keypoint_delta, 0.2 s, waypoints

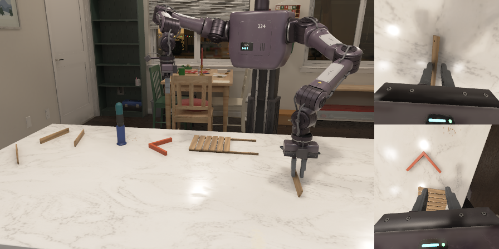R -91 251 1340, 0 100 0, -7 0 100, 38. L 399 486 959, 1 100 0, 98 -1 -20, 19. Base. Camera 1273, 0 30 95, 100 0 0

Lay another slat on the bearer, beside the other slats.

R500500500499500500499500500 L502504500513500497489500502 B500500500
